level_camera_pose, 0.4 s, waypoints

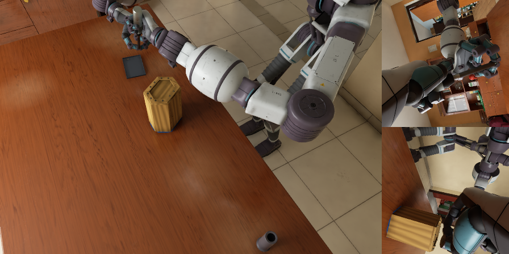R -205 761 878, 13 45 -88, 99 0 14, 0, tips 24 51 133, 28 66 135, 9 56 78. L -250 627 839, -97 20 12, -6 26 -96, 0, tips 85 -117 98, 31 -42 85, 7 -42 71. Base. Camera 1008, 0 83 55, 100 -1 0
R449690469513545412599500514000t500500500i500500500m500500500 L437657460403520512494526404000t500500500i500500500m500500500 B500500500

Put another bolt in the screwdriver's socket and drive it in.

R449690469519545413598498520000t501504498i501497498 L437657460403520512493525404000t498499500i501499494m500497499
